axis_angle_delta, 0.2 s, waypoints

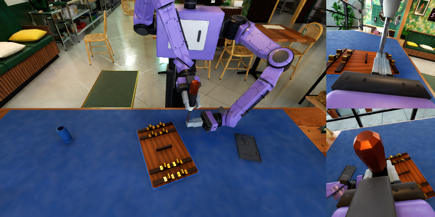R 515 30 229, 84 22 -49, 26 -97 0, 35. L 495 35 99, 26 -97 0, -97 -26 1, 2. Base. Camera 989 -58 634, -74 -5 -68, -9 100 2

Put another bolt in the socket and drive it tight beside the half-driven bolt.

right position: -0.1 0.0 0.1; rotation: -0.01 -0.26 0.97 0.4; gripper: 2.6
left position: 0.0 0.0 0.5; gripper: 0.0
